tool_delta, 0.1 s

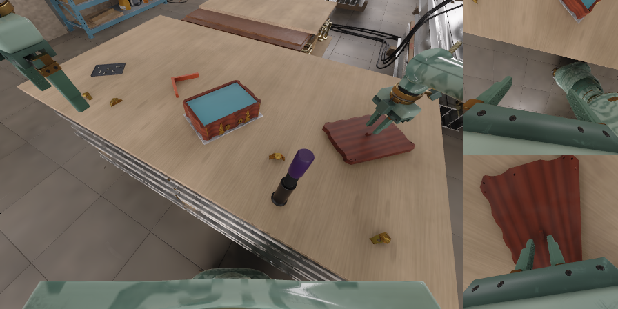R 489 460 425, 0 100 -1, 24 -1 -97, 26. L -320 214 282, 0 100 0, 86 0 -50, 110. Base. Head 0 56. Camera 525, 0 83 56, 100 0 0

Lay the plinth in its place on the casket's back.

R503503517500500501500 L500500500 B500500500 E501500
